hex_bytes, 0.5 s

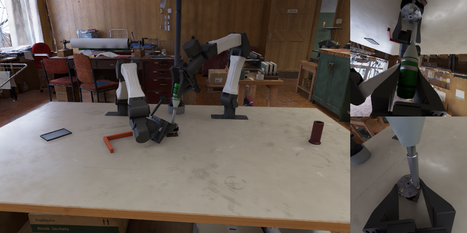R -22 424 1044, 66 54 52, 62 0 -79, 56. L 5 282 1040, -65 58 -49, 61 2 -79, 36. Camera 476, 0 35 94, 100 0 0

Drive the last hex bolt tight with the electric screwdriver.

80080080080080080063681580B8387FF7F77FFA63
